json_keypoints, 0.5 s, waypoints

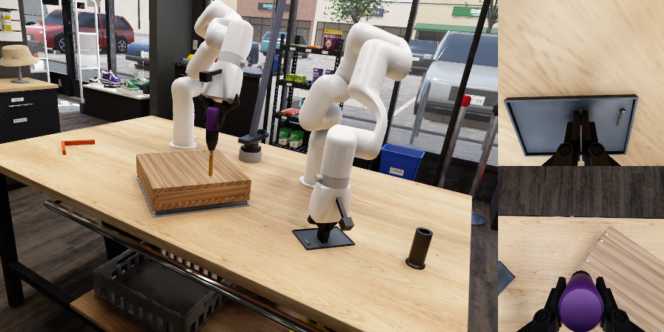R 493 146 291, 43 2 -90, 3 -100 -1, 36. L 448 501 28, -1 -1 -100, 73 -68 0, 2. Camera 1324 738 522, -82 -46 -34, -51 85 9
{"right": {"points": [440.6, 143.7, 399.2, 492.0, 174.3, 291.5, 493.4, 118.4, 290.8]}, "left": {"points": [450.1, 502.6, 148.1, 456.3, 493.6, 28.1, 440.5, 508.5, 28.1]}}

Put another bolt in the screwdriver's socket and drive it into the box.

{"right": {"points": [441.8, 145.2, 398.1, 493.6, 158.1, 290.1, 494.1, 137.3, 289.9]}, "left": {"points": [450.2, 502.7, 148.1, 455.9, 494.2, 28.1, 441.0, 508.2, 28.1]}}
